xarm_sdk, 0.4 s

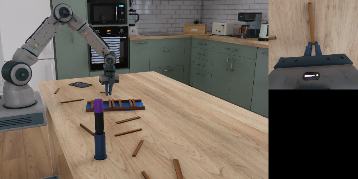R 559 102 31, -2 20 -98, 100 7 0, 11. Base. Camera 53 -1487 513, 38 89 -27, 92 -39 0
arm.set_servo_cartesian([558.5, 101.8, 30.8, -179.9, -11.8, 94.0])
arm.set_gripper_position(88)
base.move(0.0, 0.0, 0.0)

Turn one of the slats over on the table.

arm.set_servo_cartesian([558.3, 100.8, 12.1, -180.1, -1.0, 94.1])
arm.set_gripper_position(80)
